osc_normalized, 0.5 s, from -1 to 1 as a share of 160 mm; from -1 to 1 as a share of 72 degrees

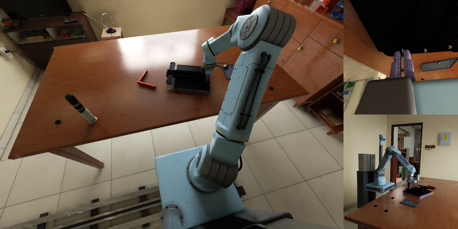R 555 -197 71, -3 -14 -99, 98 -22 0, 6. Base. Camera 7 168 624, 52 -13 -84, -24 -97 0

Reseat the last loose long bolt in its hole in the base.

[0.002, -0.005, 0.003, -0.003, 0.001, -0.081, 0.99, 0.000, 0.000, 0.000]
